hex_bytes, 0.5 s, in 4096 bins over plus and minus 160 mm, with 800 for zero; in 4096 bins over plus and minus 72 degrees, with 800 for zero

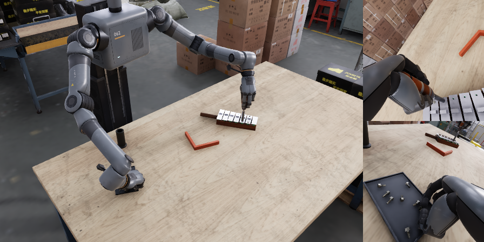R -217 990 879, -16 97 21, 75 -2 66, 0, tips 18 37 106, 25 56 107, 6 44 72, -13 40 64. L 310 840 1289, 0 100 1, -7 -1 100, 21, tips 16 -26 123, 25 -63 124, 6 -64 124, -14 -43 56. Base. Camera 991, 0 59 81, 100 1 0

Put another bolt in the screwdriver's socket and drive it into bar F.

8007FC821800800800FFF8038228037FC7E78008008017CD7FF8017CD800800800800800800EE1800800800800800800800800800800800800800800800
